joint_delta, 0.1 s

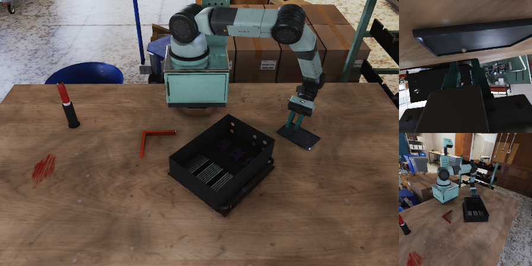R joints -65 76 27 87 -75 85 -11, 211 377 41, 68 -45 -57, 55 83 0, 22. Camera 1176 1 897, -74 1 -67, 1 100 0

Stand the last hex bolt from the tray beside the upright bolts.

R500508498488501500497493
